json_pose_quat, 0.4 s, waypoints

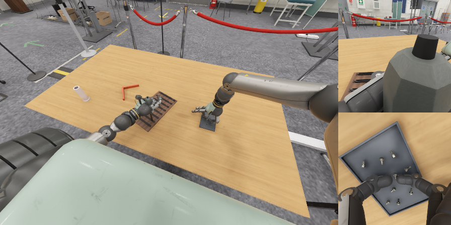R 566 -73 5, -9 9 -99, 38 92 5, 5, tips 0 -12 129, 23 102 130, 0 11 130, -23 100 132. L 510 231 161, 91 -41 -2, -41 -91 -2, 0, tips 0 0 138, 23 33 50, 0 17 77, -23 33 50. Base. Head 20 55. Camera 120 25 635, 54 20 -82, 35 -94 0
{"right": {"position": [0.566, -0.073, 0.005], "rotation": [0.053, -0.192, -0.979, -0.037], "gripper": 0.005, "thumb": [0.000, -0.012, 0.129], "index": [0.023, 0.102, 0.130], "middle": [0.000, 0.011, 0.130], "ring": [-0.023, 0.100, 0.132]}, "left": {"position": [0.510, 0.231, 0.161], "rotation": [0.139, 0.696, -0.155, 0.687], "gripper": 0.000, "thumb": [0.000, 0.000, 0.138], "index": [0.023, 0.033, 0.050], "middle": [0.000, 0.017, 0.077], "ring": [-0.023, 0.033, 0.050]}, "base": [0.000, 0.000, 0.000], "head": [0.354, 0.959]}

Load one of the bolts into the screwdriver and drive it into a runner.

{"right": {"rotation": [0.054, -0.192, -0.979, -0.037], "index": [0.023, 0.102, 0.129], "middle": [0.000, 0.010, 0.130], "ring": [-0.023, 0.104, 0.128]}, "left": {"position": [0.508, 0.232, 0.150], "rotation": [0.140, 0.690, -0.155, 0.693], "thumb": [0.000, -0.017, 0.131], "index": [0.022, -0.012, 0.020], "middle": [0.001, -0.010, 0.019], "ring": [-0.022, -0.014, 0.020]}}
